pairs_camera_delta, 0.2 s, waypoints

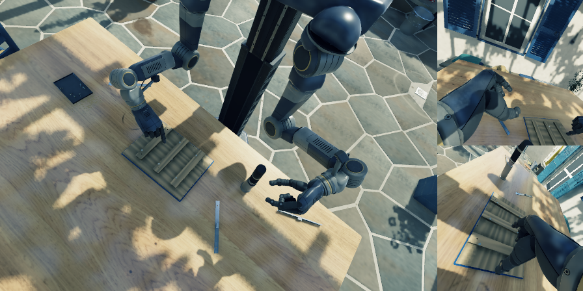R -253 -58 891, -17 42 89, 69 70 -20, 71, tips 15 -12 123, 15 104 124, 6 44 74, -10 40 66, -21 39 59. L 153 137 643, -92 -7 39, 32 -72 62, 28, tips 15 -14 125, 15 -71 126, 6 -44 75, -10 -40 67, -21 -39 59. Base. Camera 907, 17 -42 -89

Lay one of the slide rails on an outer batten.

R: position x=+0 y=+0 z=+0 grip=-1 thumb thumb_x=+1 thumb_y=+0 thumb_z=+0 index index_x=+0 index_y=+1 index_z=+0 middle middle_x=+0 middle_y=-1 middle_z=+0 ring ring_x=+0 ring_y=+0 ring_z=+0 little little_x=+0 little_y=+0 little_z=+0 | L: position x=+15 y=+39 z=+24 rotation rx=-5.8 ry=+13.1 rz=-4.7 grip=-11 thumb thumb_x=+0 thumb_y=-10 thumb_z=+0 index index_x=+0 index_y=+5 index_z=+0 middle middle_x=+0 middle_y=+0 middle_z=+0 ring ring_x=+0 ring_y=+0 ring_z=+0 little little_x=+0 little_y=+0 little_z=+0 | base forward=+0 left=+0 turn_left=+0.0
